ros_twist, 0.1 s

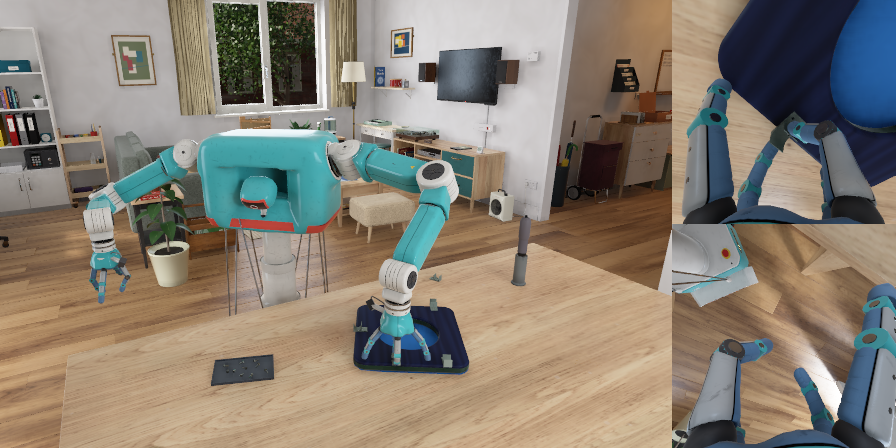R 386 -367 100, 0 0 -100, 42 -91 0, 37, tips 0 -25 123, 96 0 109, 0 26 123, -94 0 111. L 434 483 43, -1 0 -100, -98 -20 1, 17, tips 0 15 123, 75 0 122, 0 -16 123, -75 0 122. Base. Camera 1389 609 703, -91 -26 -32, -27 96 -2

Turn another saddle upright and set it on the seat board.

right_twist: {linear: {x: 0.000, y: 0.000, z: 0.000}, angular: {x: 0.00, y: 0.00, z: 0.00}}
right_gripper: {position: 0.038}
right_thumb: {thumb_x: 0.000, thumb_y: 0.000, thumb_z: 0.000}
right_index: {index_x: 0.000, index_y: 0.000, index_z: 0.000}
right_middle: {middle_x: 0.000, middle_y: 0.000, middle_z: 0.000}
right_ring: {ring_x: 0.000, ring_y: 0.000, ring_z: 0.000}
left_twist: {linear: {x: -0.003, y: 0.003, z: 0.000}, angular: {x: 0.00, y: 0.00, z: 0.00}}
left_gripper: {position: 0.002}
left_thumb: {thumb_x: 0.000, thumb_y: 0.000, thumb_z: 0.000}
left_index: {index_x: 0.000, index_y: 0.000, index_z: 0.000}
left_middle: {middle_x: 0.000, middle_y: 0.000, middle_z: 0.000}
left_ring: {ring_x: 0.000, ring_y: 0.000, ring_z: 0.000}
cmd_vel: {linear: {x: 0.000, y: 0.000}, angular: {z: 0.00}}
